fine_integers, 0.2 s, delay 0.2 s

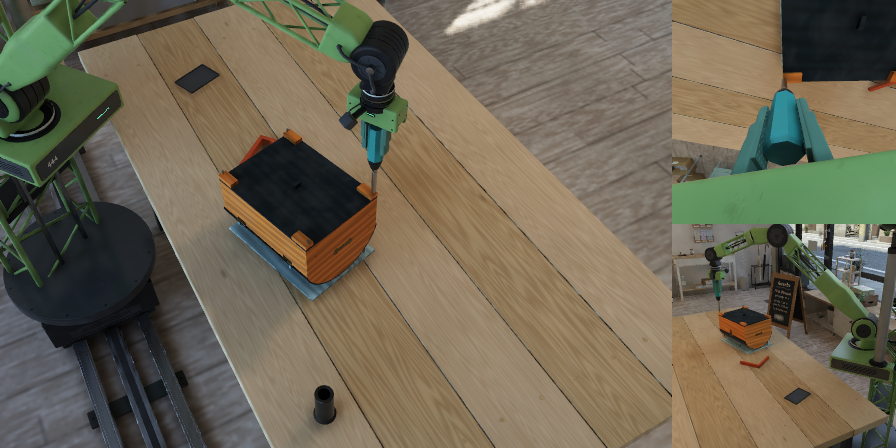R 1006 94 348, 0 0 -100, -100 10 0, 32. Base. Camera 1396 -870 1368, -28 57 -77, 90 44 -1
100551,9353,34774,-21080,23251,22,3167,0,0,0

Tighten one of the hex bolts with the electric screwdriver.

100632,9226,34304,-21056,23280,31,14,-5,6,-1
